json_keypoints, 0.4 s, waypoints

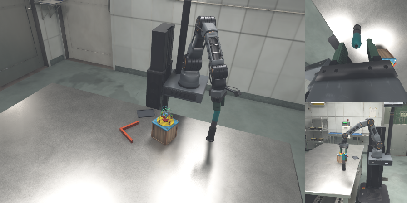R 291 -399 237, 20 -5 -98, -22 -98 1, 52. Base. Camera 270 -1441 872, -27 80 -54, 94 35 5
{"arm": {"points": [267.1, -392.7, 354.1, 299.4, -364.1, 236.5, 283.5, -434.3, 237.1]}, "base": [0.0, 0.0, 0.000]}

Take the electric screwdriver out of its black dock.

{"arm": {"points": [268.3, -392.2, 296.5, 300.6, -363.5, 178.9, 284.7, -433.7, 179.4]}}
